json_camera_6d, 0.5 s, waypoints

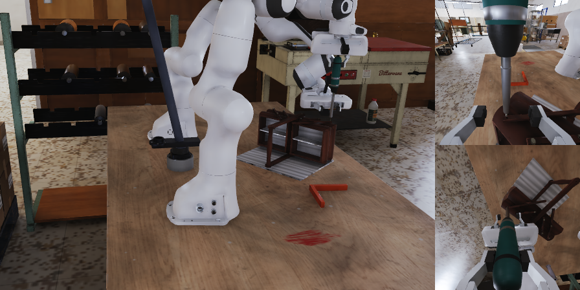R 442 -300 1685, -3 94 34, -100 -4 3, 30. L 434 -142 1767, 4 47 -88, -100 -1 -5, 56. Camera 674, 3 -94 -34
{"right": {"position": [0.442, -0.300, 1.685], "rotation": [-0.038, 0.338, -0.940, -0.999, -0.040, 0.026], "gripper": 0.030}, "left": {"position": [0.434, -0.142, 1.767], "rotation": [0.036, -0.884, -0.467, -0.999, -0.014, -0.051], "gripper": 0.056}}

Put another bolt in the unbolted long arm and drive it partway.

{"right": {"position": [0.441, -0.298, 1.689], "rotation": [-0.038, 0.339, -0.940, -0.999, -0.040, 0.025], "gripper": 0.000}, "left": {"position": [0.434, -0.142, 1.767], "rotation": [0.036, -0.884, -0.466, -0.999, -0.015, -0.050], "gripper": 0.056}}
